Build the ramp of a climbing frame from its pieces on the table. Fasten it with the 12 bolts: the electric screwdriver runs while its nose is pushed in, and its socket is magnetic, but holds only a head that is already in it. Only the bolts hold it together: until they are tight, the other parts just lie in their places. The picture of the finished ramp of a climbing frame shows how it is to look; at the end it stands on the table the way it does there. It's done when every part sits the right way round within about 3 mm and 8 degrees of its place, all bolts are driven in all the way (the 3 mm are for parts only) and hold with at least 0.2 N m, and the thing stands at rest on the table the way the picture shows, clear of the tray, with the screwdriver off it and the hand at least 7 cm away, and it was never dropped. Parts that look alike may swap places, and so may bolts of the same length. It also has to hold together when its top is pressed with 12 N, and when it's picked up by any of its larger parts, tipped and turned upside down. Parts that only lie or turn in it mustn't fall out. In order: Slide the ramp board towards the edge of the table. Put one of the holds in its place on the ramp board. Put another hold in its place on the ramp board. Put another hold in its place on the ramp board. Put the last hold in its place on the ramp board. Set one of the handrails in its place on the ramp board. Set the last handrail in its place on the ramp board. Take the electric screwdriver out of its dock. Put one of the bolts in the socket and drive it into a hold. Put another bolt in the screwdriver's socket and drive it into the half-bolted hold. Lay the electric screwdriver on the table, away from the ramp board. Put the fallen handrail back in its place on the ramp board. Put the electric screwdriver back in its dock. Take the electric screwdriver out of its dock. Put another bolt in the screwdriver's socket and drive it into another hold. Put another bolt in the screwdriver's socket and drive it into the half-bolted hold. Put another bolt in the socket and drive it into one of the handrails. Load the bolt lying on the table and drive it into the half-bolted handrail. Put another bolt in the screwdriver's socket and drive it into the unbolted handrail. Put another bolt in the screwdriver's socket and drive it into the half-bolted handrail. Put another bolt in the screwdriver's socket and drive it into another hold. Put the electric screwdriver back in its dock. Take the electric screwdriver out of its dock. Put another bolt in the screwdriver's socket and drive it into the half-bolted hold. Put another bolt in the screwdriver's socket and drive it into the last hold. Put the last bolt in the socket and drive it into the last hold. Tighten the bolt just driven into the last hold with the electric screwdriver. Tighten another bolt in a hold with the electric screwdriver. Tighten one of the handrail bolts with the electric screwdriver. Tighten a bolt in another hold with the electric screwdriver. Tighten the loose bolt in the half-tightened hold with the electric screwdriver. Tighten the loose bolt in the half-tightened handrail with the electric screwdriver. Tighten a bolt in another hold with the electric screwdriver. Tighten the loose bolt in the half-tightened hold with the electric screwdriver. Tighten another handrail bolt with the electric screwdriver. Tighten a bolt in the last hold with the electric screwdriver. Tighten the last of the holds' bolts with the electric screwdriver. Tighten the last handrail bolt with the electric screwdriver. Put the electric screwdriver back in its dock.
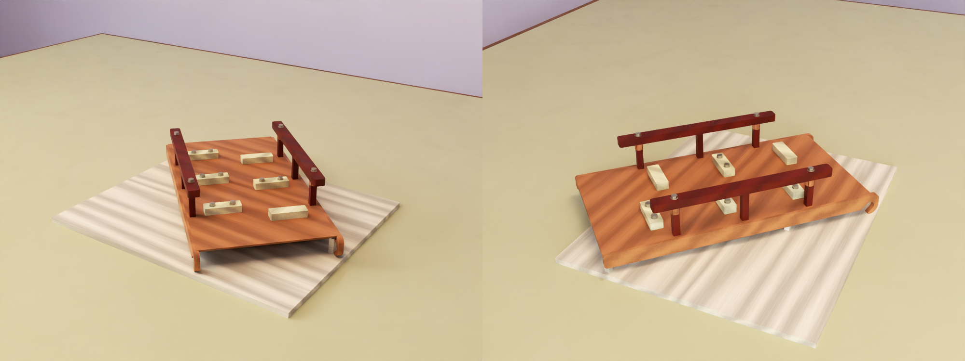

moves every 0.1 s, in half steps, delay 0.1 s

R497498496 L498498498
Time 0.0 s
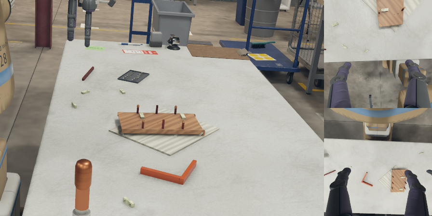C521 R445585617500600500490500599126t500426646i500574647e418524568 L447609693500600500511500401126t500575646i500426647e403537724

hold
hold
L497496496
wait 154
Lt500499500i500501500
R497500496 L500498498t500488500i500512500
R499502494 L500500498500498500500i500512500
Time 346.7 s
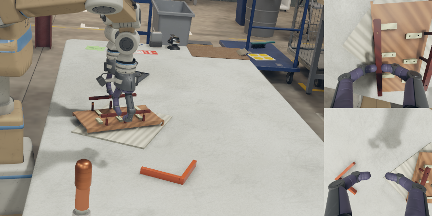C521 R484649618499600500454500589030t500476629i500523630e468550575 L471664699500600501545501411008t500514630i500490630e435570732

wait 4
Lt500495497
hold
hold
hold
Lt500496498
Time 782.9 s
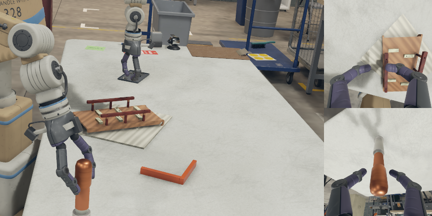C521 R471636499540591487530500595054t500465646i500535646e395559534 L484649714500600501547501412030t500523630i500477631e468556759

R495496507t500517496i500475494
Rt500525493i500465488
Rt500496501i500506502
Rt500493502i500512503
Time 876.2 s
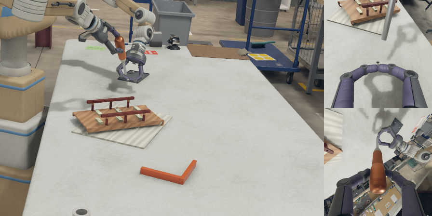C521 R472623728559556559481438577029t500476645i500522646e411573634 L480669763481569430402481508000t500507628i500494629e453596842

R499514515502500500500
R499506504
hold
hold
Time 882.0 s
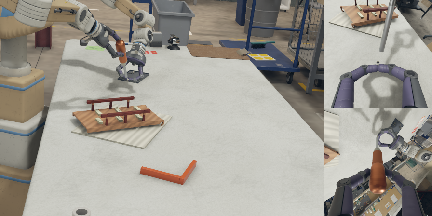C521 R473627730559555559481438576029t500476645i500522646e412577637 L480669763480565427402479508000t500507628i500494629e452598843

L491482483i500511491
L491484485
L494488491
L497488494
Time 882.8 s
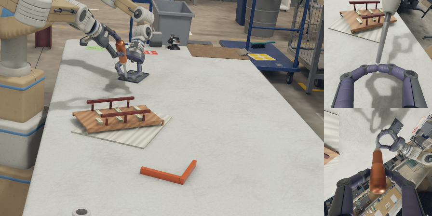C521 R473627730559555559481438576029t500476645i500522646e412577637 L479665759480565427402479508000t500507628i500493629e452597843

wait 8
L498496500500500498500
L498496500499502496500
L498498498499506492500
L500498498496512489500
L500498498495514485500
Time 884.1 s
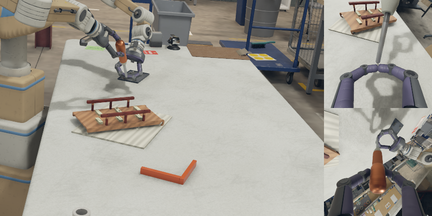C521 R473627730559555559481438576029t500476645i500522646e412577637 L479665759481565426402482510000t500507628i500493629e452597843

L500496498495514483500
L498496500497514482500
L498496500497516482500
L498496498498512488500
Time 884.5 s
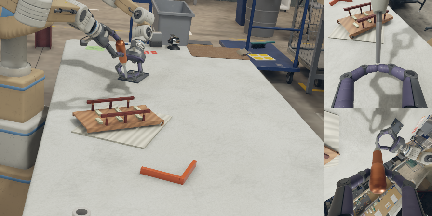C521 R473627730559555559481438576029t500476645i500522646e412577637 L479665759480565426402494520000t500507628i500493629e453597843

L496498499499506492500
L496498499499504496500
hold
L498496500500500500500
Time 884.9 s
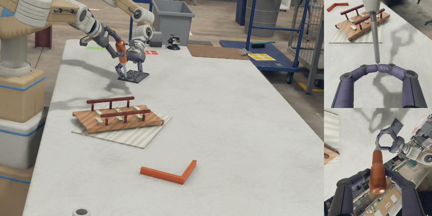C521 R473627730559555559481438576029t500476645i500522646e412577637 L479665759480565426404501527000t500507628i500493629e453596842

hold
hold
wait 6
L495494497
R498496498502502502500
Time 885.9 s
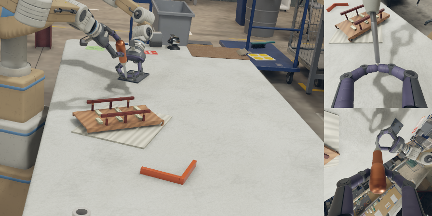C521 R473627730559555559481438576029t500476645i500522646e412577637 L479665759480565426404501527000t500507628i500493629e453596842

R498496498501506506500
R500496500503514514500
R503494504504524524500
R503496504506530531500
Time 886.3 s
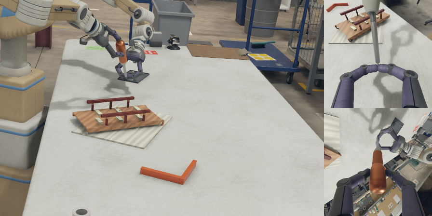C521 R473627730559557557488436576029t500476645i500522646e413576638 L479665759480565426404500527000t500507628i500493629e453596842

R502496502507534535500e533462543
R504496499507534537500 L497494496
R504496497507534537500
R502496498509534537500
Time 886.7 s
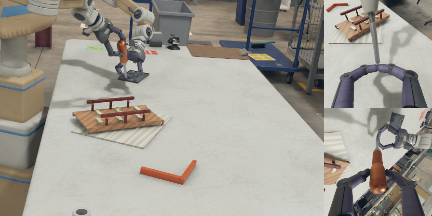C521 R474627730556568547520434572029t500476645i500522646e419569645 L479665759480565426404500527000t500507628i500493629e453596843

R498496500509534535500 Li500512490
R496498501509536535500
R496498501509534535500
R498498498511536535500
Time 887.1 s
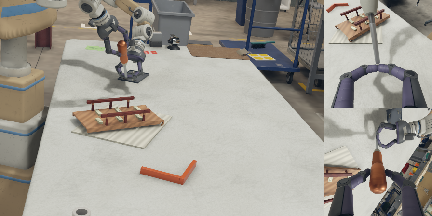C521 R475627730548579539552439560029t500476645i500522646e423565652 L479665759480565426404500527000t500507628i500493629e453596843

R498496498511536535500
R496496499508530529500
R496498501506520521500
R498498500504512509500 L496496499
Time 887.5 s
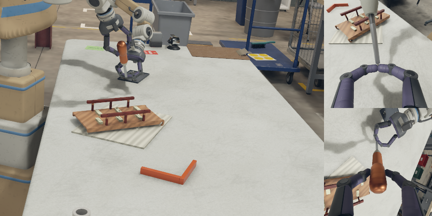C521 R475627729537586535577451541029t500476645i500522646e425563658 L479665759480565426404501527000t500507628i500493629e453596843

hold
hold
R496496499500500500500
hold
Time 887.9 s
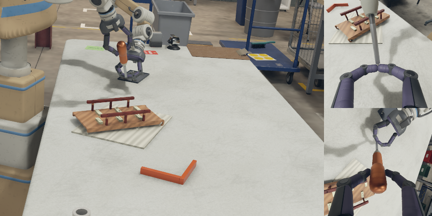C521 R474627730535587534581454536029t500476645i500522646e426563659 L479665759480565426404500527000t500507628i500493629e453596843

hold
L498498498
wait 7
L496498501
Lt500496498
hold
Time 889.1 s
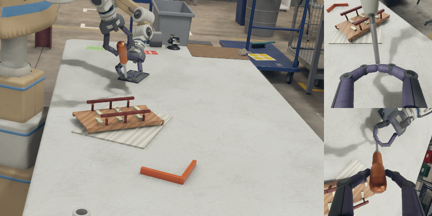C521 R474627730535587534581454536029t500476645i500522646e426563659 L479665759480565426404501527000t500507628i500493629e453596842

R498496498 L498498500
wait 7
L496496499
hold
L496498499t500497499i500509493
Lt500499500i500503498
Lt500501500i500499500
Lt500504500i500496500
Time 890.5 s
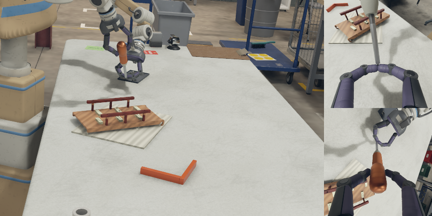C521 R475627730535587534581454536029t500476645i500522646e426563659 L479665759480565426404501527000t500507629i500493629e453597843

Lt500506500i500494500
L498496498t500506501i500493501
Lt500504501
Lt500503501i500497501
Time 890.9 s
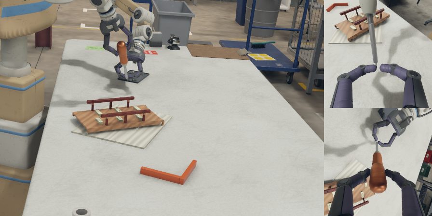C521 R475627730535587534581454536029t500476645i500522646e426563659 L479665759480565426404500527008t500513629i500488629e453597843

hold
hold
hold
hold
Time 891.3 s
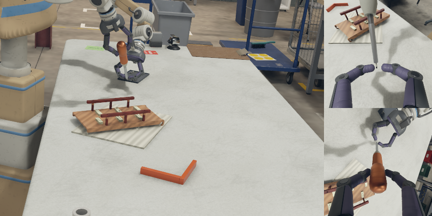C521 R475627730535587534581454536029t500476645i500522646e426563659 L479665759480565426404501527013t500515630i500485630e453597842

hold
hold
hold
hold
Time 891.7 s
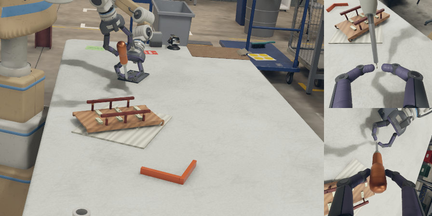C521 R475627730535587534581454536029t500476645i500522646e426563659 L479665759480565426404501527013t500516630i500485630e453597842

hold
hold
hold
hold
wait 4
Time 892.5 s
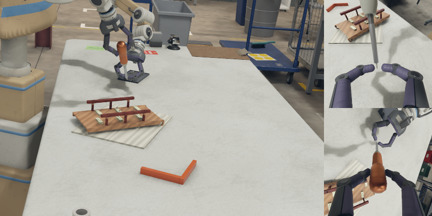C521 R475627730535587534581454536029t500476645i500522646e426563659 L479665759480565426404501527013t500516630i500485630e453597842

hold
hold
hold
hold
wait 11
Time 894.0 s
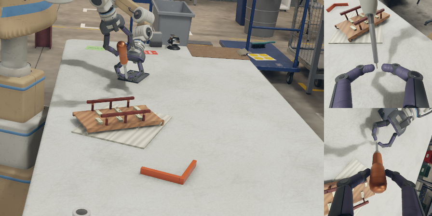C521 R475627730535587534581454536029t500476645i500522646e426563659 L479665759480565426404501527013t500516630i500485630e453597842

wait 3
L498494500
R495494497 L499490506
R495490495 L500486512
R493482487 L501480518
R493470473498498498500 L503474524
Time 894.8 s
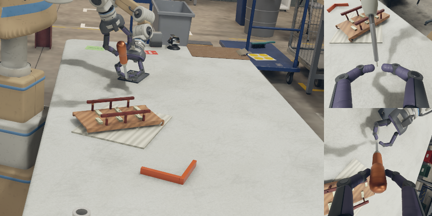C521 R474627729535588534581454536029t500476645i500522646e426563659 L479664760480565426404501527013t500516630i500485630e453596844

R491458455491494496500 L503474524t500498500i500501500
R495456440482488491500e487454474 L499484516502502498500t500496498i500505498
R499460431475482488500e483440475 L501496514502508491500t500493497i500509496
R502466426469476486500 L505502526508518480500t500492496i500512494
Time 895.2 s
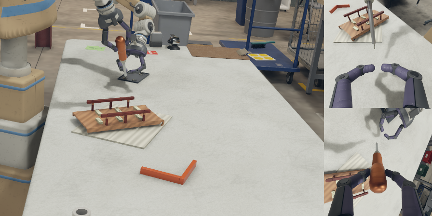C521 R474620721536588530578454542029t500476645i500522646e424557654 L480660765480565427404501527010t500514629i500487630e453593847

R505474428467472486500e483448483 L508504543512528469500t500502502i500498502
R505476430467470486500e481446485 L512504561518538458500t500504503
R505480430467470486500 L511508571522544453500
R503482432467470488500 L512508575522548453500
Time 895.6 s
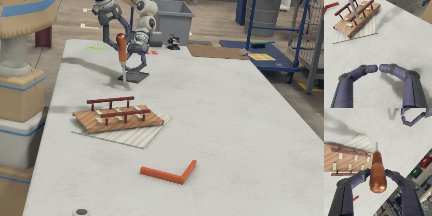C521 R475615706541590517563459566029t500476645i500522646e420545650 L483662774482575436412517545004t500512629i500490629e454588849

R503482432468470490500 L515506577524552457500
R504482434468468494500e483478485 L512504575525554461500
R505484432468466494500 L510504573527558462500
R507486431471466495500 L508506572528558466500
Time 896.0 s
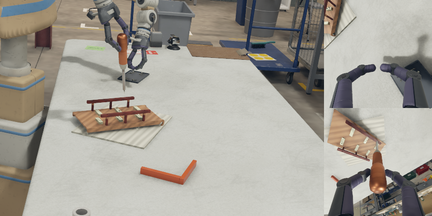C521 R476612692545589505543473586029t500476645i500522646e416541646 L486664790488588454442531576008t500513630i500488630e455581852

R508492433471466499500 L509506571529560470500
R508496437474470501500 L513506571529560472500
R506502448480474502500 L513506571530560476500e512474490
R502512465486482501500 L512508575533564480500
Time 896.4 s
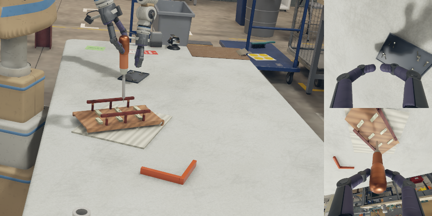C521 R479611679545589498521491597029t500476645i500522646e412539641 L489667806494597476486523596008t500513630i500488630e455576853

R499522482492490500500 L512510573532562484500
R497528493e507512503 L510516565528554489500
R495526497 L508520551525542491500
R496522501 L504524532517528495500
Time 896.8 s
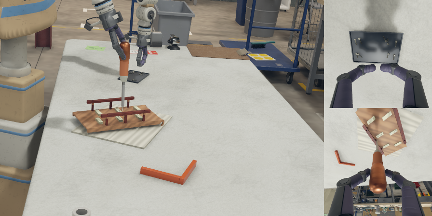C521 R479616674545589496512498599029t500476645i500522646e411541640 L493669821500600498529502596008t500513630i500488630e456573852

R494518499 L500520512508514499500
R496510499 L498514502
R496504499
L498500498502500498500
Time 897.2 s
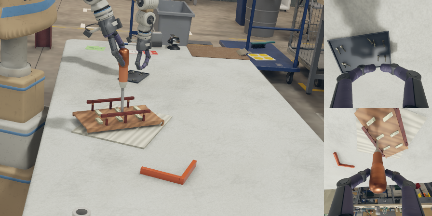C521 R479621673545589496512498599029t500476645i500522646e412543639 L494674826502600505542494591008t500513630i500488630e457574850

hold
hold
hold
hold
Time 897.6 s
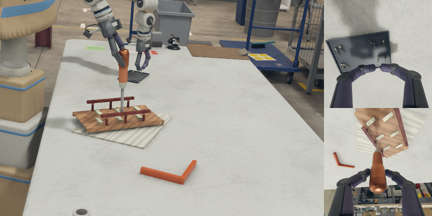C521 R479621674545589496512498599029t500476645i500522646e412543639 L494675826503600506542493590008t500513630i500488630e457575850

hold
hold
hold
hold
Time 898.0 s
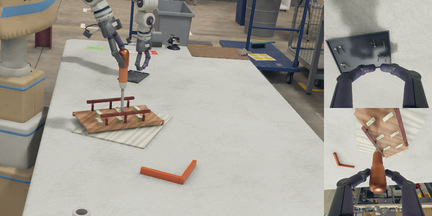C521 R479621674545589496512498599029t500476645i500522646e412543639 L494675826503600506542493591008t500513630i500488630e457575850

hold
hold
hold
hold
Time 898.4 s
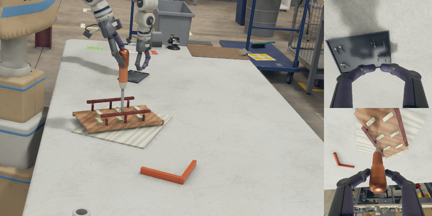C521 R479621674545589496512498599029t500476645i500522646e412543639 L494675826503600506542493591008t500513630i500488630e457575850

hold
hold
hold
hold
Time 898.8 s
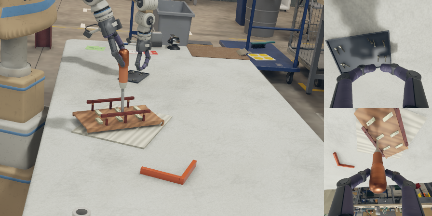C521 R479621674545589496512498599029t500476645i500522646e412543639 L494675826503600506542493591008t500513630i500488630e457575850

hold
hold
hold
hold
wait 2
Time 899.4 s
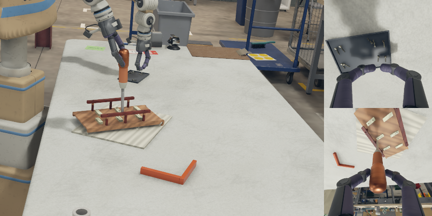C521 R479621674545589496512498599029t500476645i500522646e412543639 L494675826503600506542493591008t500513630i500488630e457575850

hold
hold
hold
hold
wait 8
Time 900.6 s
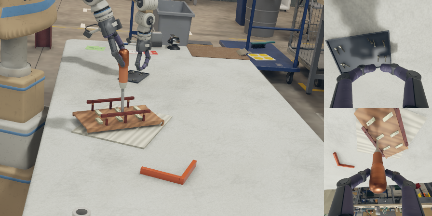C521 R479621674545589496512498599029t500476645i500522646e412543639 L494675826503600506542493591008t500513630i500488630e457575850

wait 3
R493498505
R485502515
R483506517
R490506510
R496504503
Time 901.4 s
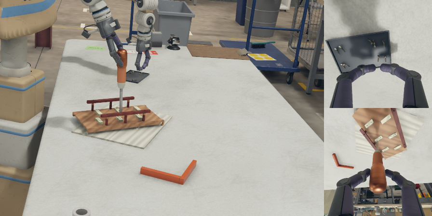C521 R478622676545589496512498599029t500476645i500522646e413544640 L494675826503600506542493591008t500513630i500488630e457575850

R498502498
R498500498
R496500499
hold
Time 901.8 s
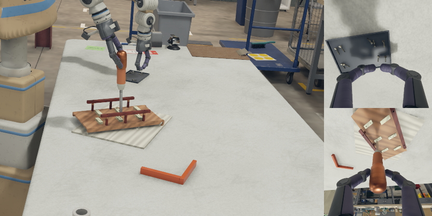C521 R477623676545589496512498599029t500476645i500522646e413544640 L494675826503600506542493591008t500513630i500488630e457575850

hold
R498500498
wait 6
R498498498
hold
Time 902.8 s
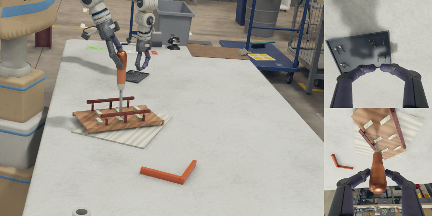C521 R477624676545589496512498599029t500476645i500522646e413545640 L494675826503600506542493591008t500513630i500488630e457575850

hold
hold
hold
hold
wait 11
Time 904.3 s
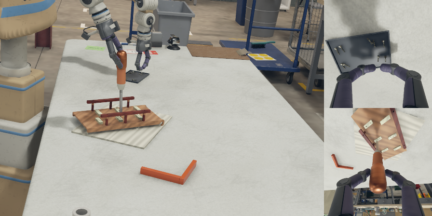C521 R477624676545589496512498599029t500476645i500522646e413545640 L494675826503600506542493591008t500513630i500488630e457575850

hold
hold
hold
hold
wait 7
